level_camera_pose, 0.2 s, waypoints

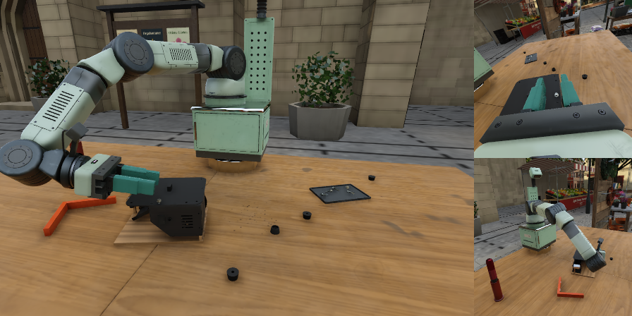R -173 210 467, 97 21 9, 8 4 -100, 32. Camera 353, 0 32 95, 100 0 0
R457553367597521509508504400032

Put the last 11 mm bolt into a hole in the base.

R458553367597522512512504401026
